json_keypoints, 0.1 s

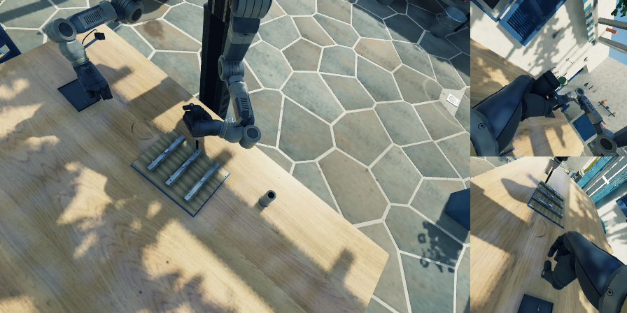R 433 -118 94, 0 0 -100, 13 99 0, 2, tips 18 35 107, 18 59 108, 6 44 74, -10 40 66, -21 39 60. L 327 205 241, -11 -99 0, -98 11 -16, 0, tips 36 -63 102, 20 -35 71, 5 -34 71, -9 -29 67, -21 -28 65. Base. Camera 662 555 907, -42 -15 -89, -63 76 17
{"right": {"points": [432.5, -117.5, 213.9, 431.6, -128.5, 93.9, 434.5, -107.2, 93.9], "thumb": [17.8, 35.0, 106.6], "index": [18.4, 59.5, 107.7], "middle": [6.4, 43.6, 73.8], "ring": [-9.8, 39.9, 66.0], "little": [-21.0, 38.6, 59.7]}, "left": {"points": [339.7, 324.2, 241.0, 316.7, 206.0, 239.0, 336.4, 203.9, 242.3], "thumb": [35.9, -63.1, 102.5], "index": [19.7, -35.0, 71.3], "middle": [5.3, -33.5, 70.7], "ring": [-8.9, -29.4, 66.8], "little": [-21.1, -28.5, 65.1]}, "base": [0.0, 0.0, 0.000]}

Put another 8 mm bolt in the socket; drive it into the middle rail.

{"right": {"points": [432.5, -117.8, 213.8, 431.5, -128.8, 93.8, 434.5, -107.2, 93.8], "thumb": [17.8, 35.1, 106.6], "index": [19.0, 59.0, 107.6], "middle": [6.3, 43.7, 73.4], "ring": [-9.9, 40.6, 65.1], "little": [-20.7, 38.6, 59.7]}, "left": {"points": [340.4, 334.0, 219.7, 319.4, 215.6, 225.3, 339.2, 213.9, 228.1], "thumb": [34.3, -65.4, 101.2], "index": [21.4, -44.1, 56.5], "middle": [5.8, -43.6, 58.0], "ring": [-10.2, -41.3, 53.1], "little": [-22.0, -40.4, 45.5]}}
